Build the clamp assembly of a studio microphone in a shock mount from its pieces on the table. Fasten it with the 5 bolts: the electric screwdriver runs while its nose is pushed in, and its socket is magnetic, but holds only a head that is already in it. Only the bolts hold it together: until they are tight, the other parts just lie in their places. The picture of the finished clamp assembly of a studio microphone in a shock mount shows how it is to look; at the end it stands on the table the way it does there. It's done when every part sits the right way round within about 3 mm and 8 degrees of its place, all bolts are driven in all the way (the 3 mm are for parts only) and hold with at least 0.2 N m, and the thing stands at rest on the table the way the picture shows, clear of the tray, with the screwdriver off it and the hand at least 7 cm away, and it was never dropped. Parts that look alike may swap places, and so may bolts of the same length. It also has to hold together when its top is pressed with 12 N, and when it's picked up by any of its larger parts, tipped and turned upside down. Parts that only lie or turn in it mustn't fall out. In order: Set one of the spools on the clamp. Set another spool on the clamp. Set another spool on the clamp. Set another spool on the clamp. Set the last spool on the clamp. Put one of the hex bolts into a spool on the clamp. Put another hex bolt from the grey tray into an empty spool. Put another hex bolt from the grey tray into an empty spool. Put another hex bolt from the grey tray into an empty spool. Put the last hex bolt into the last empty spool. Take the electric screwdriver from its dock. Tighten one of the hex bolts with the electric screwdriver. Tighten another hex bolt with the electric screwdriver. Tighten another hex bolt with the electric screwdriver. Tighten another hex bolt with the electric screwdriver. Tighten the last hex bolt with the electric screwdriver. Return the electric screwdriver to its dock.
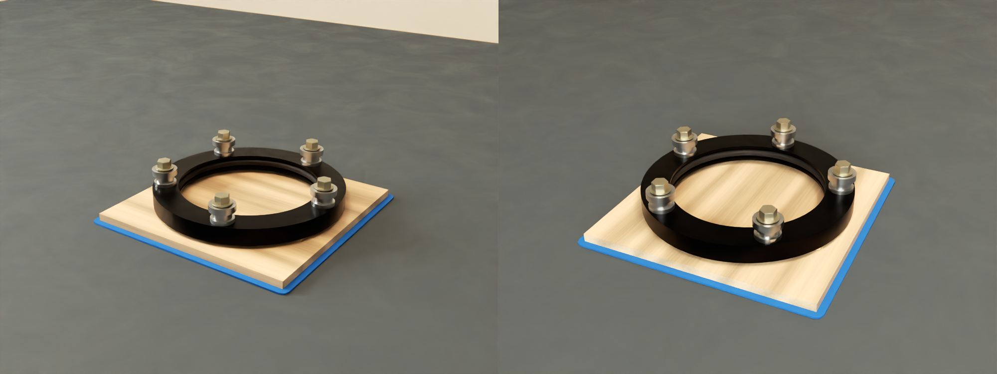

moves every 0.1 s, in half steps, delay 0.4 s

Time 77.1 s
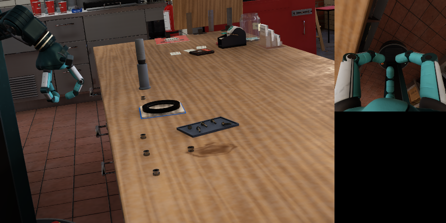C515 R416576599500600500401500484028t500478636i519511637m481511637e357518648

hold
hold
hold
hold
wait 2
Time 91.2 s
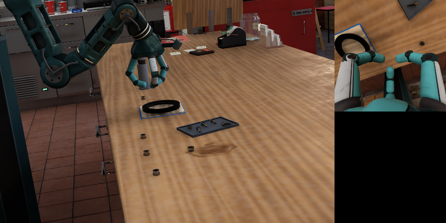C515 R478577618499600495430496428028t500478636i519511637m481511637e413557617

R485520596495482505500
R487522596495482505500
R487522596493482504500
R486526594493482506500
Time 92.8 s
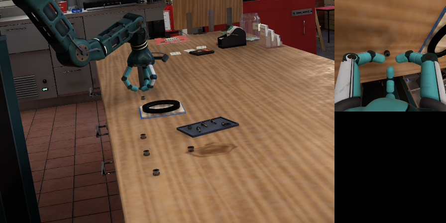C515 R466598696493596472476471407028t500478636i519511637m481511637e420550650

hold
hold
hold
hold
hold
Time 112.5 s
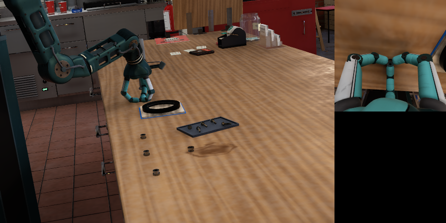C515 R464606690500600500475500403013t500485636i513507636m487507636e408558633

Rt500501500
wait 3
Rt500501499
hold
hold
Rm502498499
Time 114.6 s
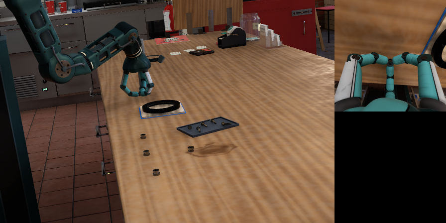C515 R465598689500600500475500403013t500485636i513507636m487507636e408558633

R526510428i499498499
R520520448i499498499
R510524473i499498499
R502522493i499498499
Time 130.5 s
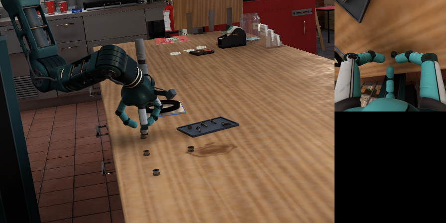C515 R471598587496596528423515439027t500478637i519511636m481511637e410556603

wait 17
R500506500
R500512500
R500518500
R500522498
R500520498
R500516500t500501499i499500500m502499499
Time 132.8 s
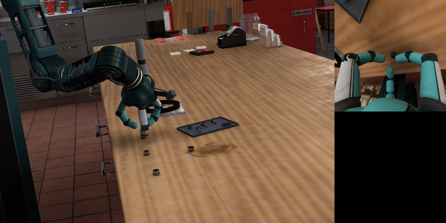C515 R471599587496596528423515438027t500478637i519511636m481511637e410556603

R500510500t500505499i496498500m505497499
R500506500t500505500m505497500
Rt500504500i496498500m504498500
R499506502t500503500i496498500m504498500
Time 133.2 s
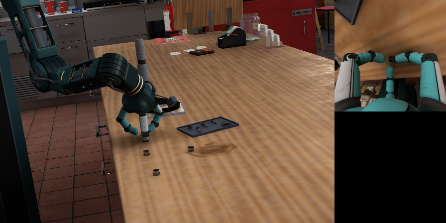C515 R471604586496596528423515438027t500478637i519511636m481511637e410557603

Rt500504500m504497500
Rt500504500i497498501m504497500
Rt500504500i497498501m501500500
Rt500499500i496498501
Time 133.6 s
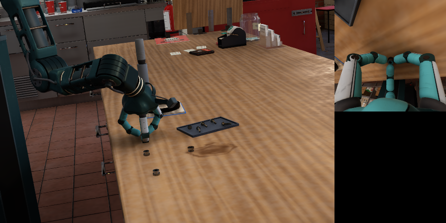C515 R471604586496596527423515438017t500484636i515509636m486508637e410557603

Rt500501499i499499499m503498498
hold
hold
hold
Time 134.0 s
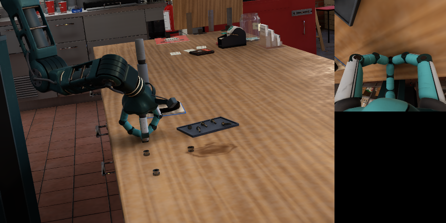C515 R471604586497596527423515438010t500487637i512507636m489506637e410557603

hold
R499502502492500500500
R498498507470500497500
R499496511453500493500m502499499
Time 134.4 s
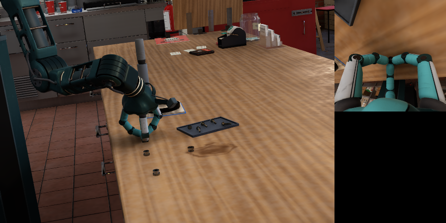C515 R471604586496596527423515438010t500487636i512507636m490506636e410557603

R499496513447500493500
R499498511445500493500
R498498509446500491500
R498500509446500491500
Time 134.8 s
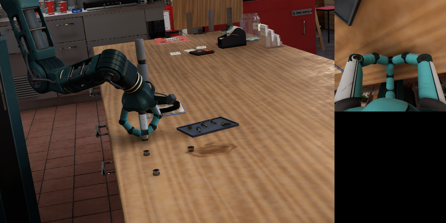C515 R471604586497598518423509437010t500487636i513507636m490506636e407558606

R498504509447500493500
R499504511457500492500
R499506511478500495500
R498508509
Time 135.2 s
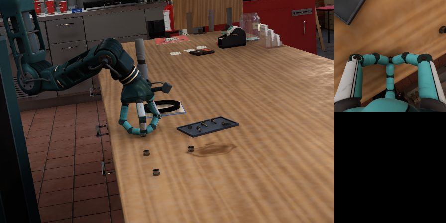C515 R470603587505596472422486439009t500487636i513507636m490506636e396560617

R496510509
R497510513i498499500
R497510513i499499500m499500500
R497510511t500499500
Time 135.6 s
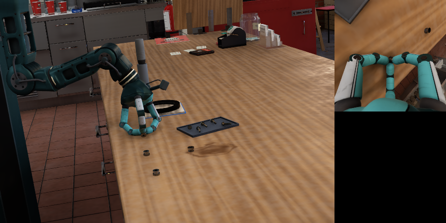C515 R470604589509585449421474444009t500487636i513507636m490506636e388561620

R498508509t500497500i502501501m497502500
R498504507t500496500i502501501
R497502505t500496500i502501501m496502501
R497498503505500503500t500493501i506503501m490506502
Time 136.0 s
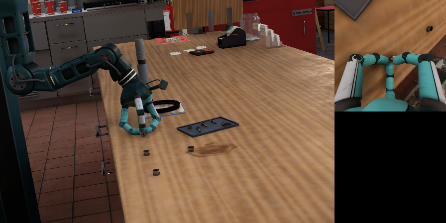C515 R470604591509585448421474444009t500488636i513508635m491505636e387561621

R498494500513500503500i507504501m489506502
R501492496523500503500i504502501m491505501
R502488491538500505500i499500500m498501500
R503486487549500508500
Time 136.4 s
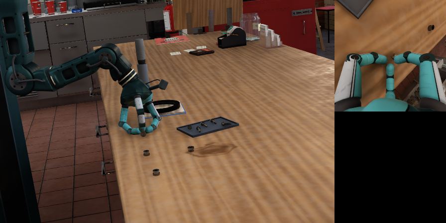C515 R470604593509586449421474444016t500483636i516509636m488507635e386561621

R505486486551500508500m502499500
R503488487545500507500
R501492489532500506500
R501496496517500504500
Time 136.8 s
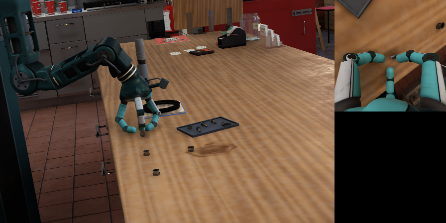C515 R469603592506593465422482440030t500478637i521512637m479512637e390561620

hold
R500500500
R500500500500500500500
hold
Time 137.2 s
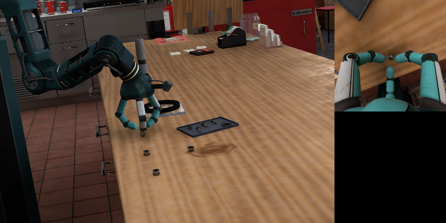C515 R470600590500600498423499436028t500478637i519511636m481511637e401560614

hold
hold
hold
hold
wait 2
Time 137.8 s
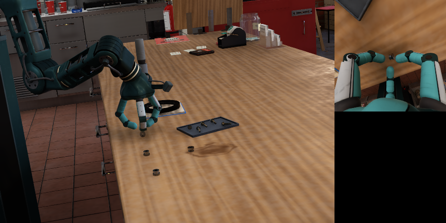C515 R470600590500600500423500436028t500478637i519511636m481511637e402560613

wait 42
R500504500
R498512500
R496518501
R498520500
R500518502
R499512506
R500502508
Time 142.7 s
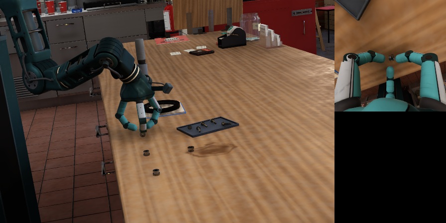C515 R470602590500600500423500436028t500478637i519511636m481511637e402560613

R500494510
R499490513
R498490515
R498492517
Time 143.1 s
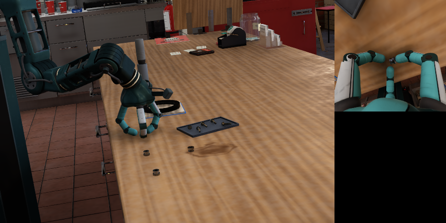C515 R469605591500600500423500436028t500478637i519511636m481511637e400560614

R498496519
R499498515
R500494502
R501492489
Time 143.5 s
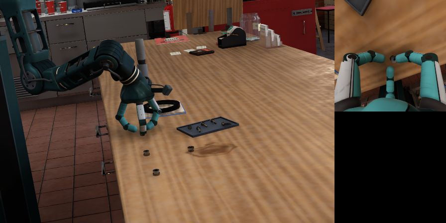C515 R469603594500600499423500436028t500478637i519511636m481511637e400560615

R505494478
R504498476
R502500485
hold
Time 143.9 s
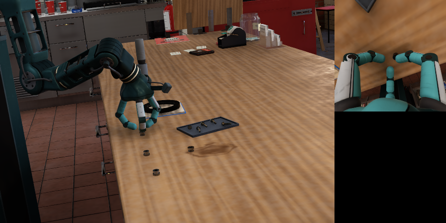C515 R469602596500600499423500436028t500478637i519511636m481511637e399560616

hold
hold
hold
hold
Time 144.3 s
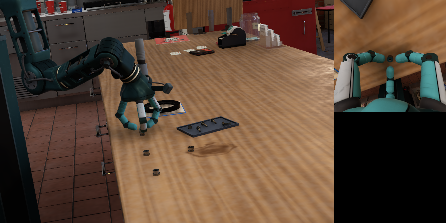C515 R470602592500600500423500436028t500478637i519511636m481511637e401560614

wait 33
R500502500
R500506500
R500510500
R500516500
R500516500
R498514500
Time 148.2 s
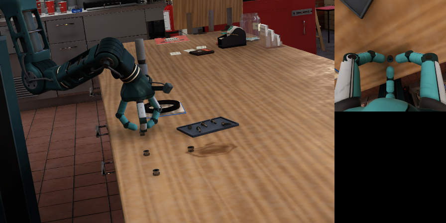C515 R470602592500600500423500436028t500478637i519511636m481511637e401560614

R500508500
R500504500
Rt500502500i498499500m502499500
Rt500504500i496498500m505497500
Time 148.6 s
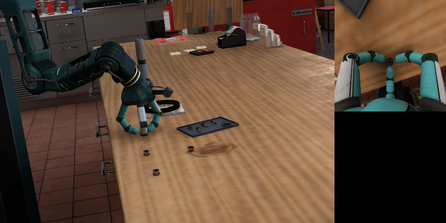C515 R470605592500600500423500436028t500478637i519511636m481511637e400560614

Rt500504500i496498500
Rt500504500i496498500m504497500
Rt500504500i496498500m504498500
Ri496498500m504498500
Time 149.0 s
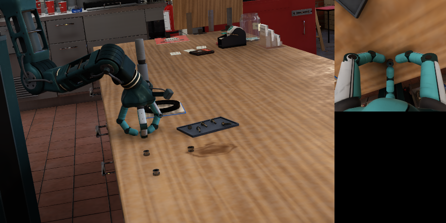C515 R470606592500600500423500436026t500479637i518511636m482511637e400560614

Rt500504500i496498500m504498500
Rt500500499i499499499m501499499
Rt500501498i497498497m503498497
hold
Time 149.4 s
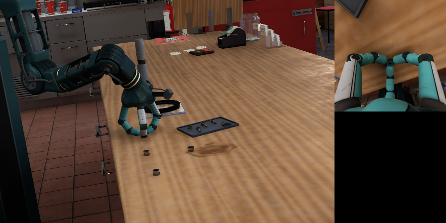C515 R470606592500600500423500436014t500484636i514508636m487508636e400560614

Ri498499498m502499498
Ri498499499m502499499
hold
hold
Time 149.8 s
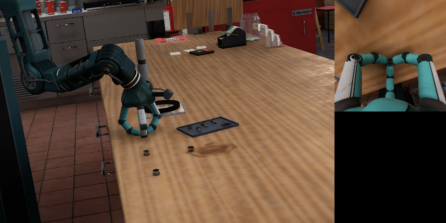C515 R470606592500600500423500436013t500485636i513507636m488507636e400560614

hold
hold
hold
hold
hold
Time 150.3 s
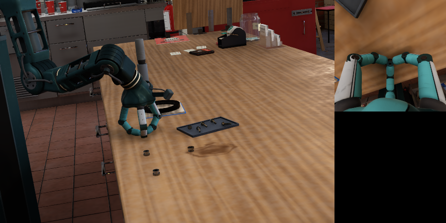C515 R470606592500600500423500436013t500485636i513507636m488507636e400560614

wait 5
Ri498498499
Ri498498499
Ri498498499
Ri498498499
Ri498498499
Ri498498499m502498499
Ri498498499m502498499
Ri498498499m502498499
Ri498498499m502498499
R500498500i498498499m502498499
R500488500i498498499m502498499
R500476502m502498499
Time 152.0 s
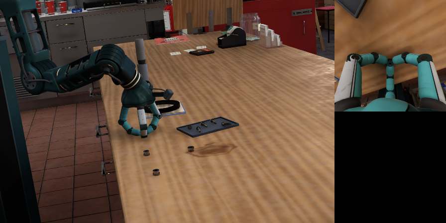C515 R470606592500600500423500436013t500485636i513507636m488507636e400560614

R500454510i498498498m502498498
R500438525t500501500i498498498m502498498
R501448553i498498498m502498498
R502468584i498498499m501498499
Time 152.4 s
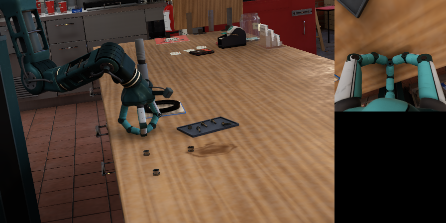C515 R470604592500600500423500436013t500485636i513507636m488507636e400560614

R502482600i499498499m501498499
R501490603i499498499m501498499
R502496600t500502499i499498499m501498499
R504500600i499498499m501498499
